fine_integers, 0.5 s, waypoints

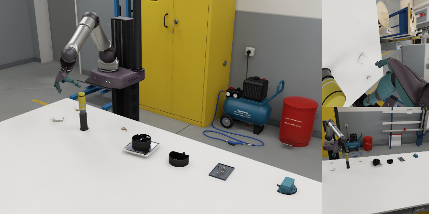R 523 152 212, -55 0 -83, 43 -85 -29, 96, tips 15 -12 123, 24 106 124, 6 107 126, -10 40 66, -22 40 59. Base. Camera 1734 1643 880, -75 -54 -38, -59 81 1
52281,15231,21189,-27579,-7739,8348,9600,1469,-1207,12276,2396,10563,12435,648,10674,12569,-1018,4034,6560,-2165,3952,5928,0,0,0

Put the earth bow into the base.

50962,13965,18308,-20175,-14217,12417,9600,1477,-1245,12245,2360,10495,12457,643,10670,12574,-1019,4034,6483,-2152,3953,5935,3,28,0
